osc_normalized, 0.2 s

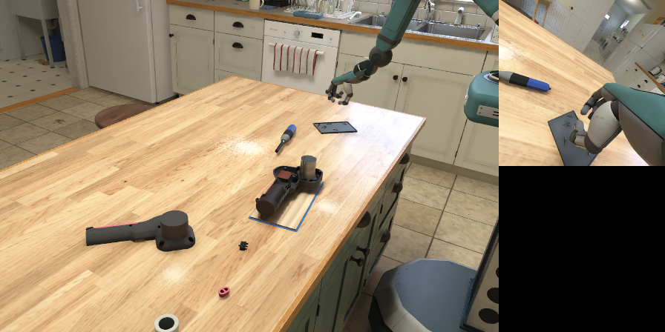R 578 -39 114, 7 11 -99, 96 -27 3, 7, tips 18 31 106, 18 62 108, 6 43 74. Base. Camera 85 1429 653, 44 -76 -47, -85 -52 4

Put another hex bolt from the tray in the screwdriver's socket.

[0.018, -0.259, -0.036, -0.032, 0.009, -0.094, 0.86, 0.000, 0.000, 0.000, 0.000, 0.000, 0.000, 0.000, 0.000, 0.000, 0.000, 0.000, 0.000]
